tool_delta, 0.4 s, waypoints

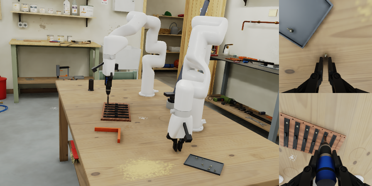R -168 385 1594, 0 100 1, -41 -1 91, 31. L 210 527 1071, 0 100 3, -97 0 -22, 11. Camera 560, 2 27 96, 100 -7 0

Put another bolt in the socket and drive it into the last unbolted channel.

R500500499500500500469 L500499506500500513500
